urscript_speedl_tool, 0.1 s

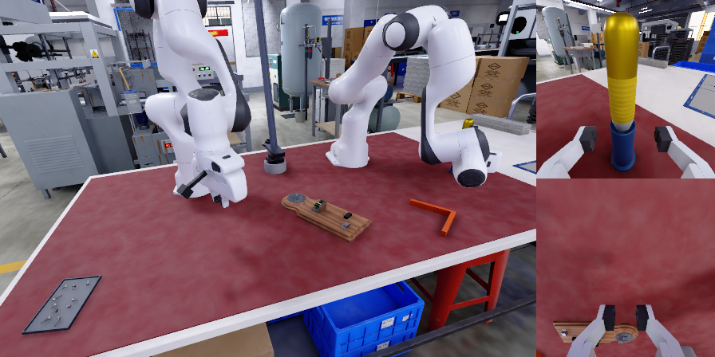R -150 369 633, 0 100 -1, -69 1 72, 22. L 734 398 982, 49 0 87, 87 0 -49, 62. Camera 519, -2 44 90, 100 6 0

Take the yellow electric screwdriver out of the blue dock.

speedl(in_tool([0.000, 0.000, 0.000, 0.00, 0.00, 0.00]), a=5) # right
rq_move(185) # right
speedl(in_tool([-0.006, -0.013, 0.086, 0.00, 0.00, 0.00]), a=5) # left
rq_move(56) # left
